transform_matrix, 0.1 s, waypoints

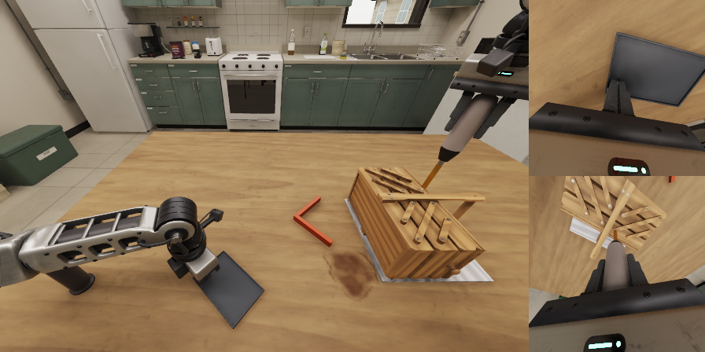R 495 -394 322, 9 -9 -99, 71 71 0, 35. L 331 154 15, 0 0 -100, -65 -76 0, 2. Base. Camera 126 2 486, 78 2 -62, 2 -100 0
right matrix: -0.700 0.708 0.091 0.495 0.702 0.706 -0.091 -0.394 -0.128 0.000 -0.992 0.322; gripper: 0.035
left matrix: 0.762 -0.647 -0.003 0.331 -0.647 -0.762 -0.002 0.154 -0.001 0.003 -1.000 0.015; gripper: 0.002
base: 0.000 0.000 0.000

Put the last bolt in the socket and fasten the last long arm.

right matrix: -0.699 0.709 0.093 0.495 0.703 0.706 -0.086 -0.394 -0.127 0.005 -0.992 0.322; gripper: 0.026
left matrix: 0.762 -0.648 -0.004 0.331 -0.648 -0.762 -0.008 0.154 0.003 0.009 -1.000 0.014; gripper: 0.000
base: -0.001 0.000 0.001
